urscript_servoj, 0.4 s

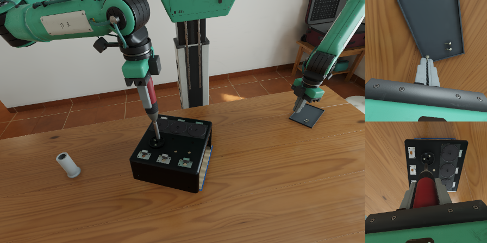R joints 69 52 -73 116 78 -95 -13, 516 -235 319, 0 1 -100, -97 26 0, 36. L joints 52 69 -101 112 -121 49 149, 377 357 48, 0 -11 -99, 99 10 -1, 2. Torso joints 783. Camera 963 -194 624, -74 7 -67, 16 98 -8
servoj([1.2024, 0.8991, -1.2693, 2.0160, 1.3676, -1.6640, -0.2351]) # right
rq_move(171) # right
servoj([0.9035, 1.2032, -1.7605, 1.9536, -2.1128, 0.8546, 2.6043]) # left
rq_move(251) # left
set_torso([0.783])

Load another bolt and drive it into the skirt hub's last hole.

servoj([1.2359, 0.7034, -1.2804, 1.9631, 1.3569, -1.7188, -0.1030]) # right
rq_move(254) # right
servoj([0.9736, 1.1509, -1.7970, 1.9273, -1.9010, 0.7131, 2.0227]) # left
rq_move(255) # left
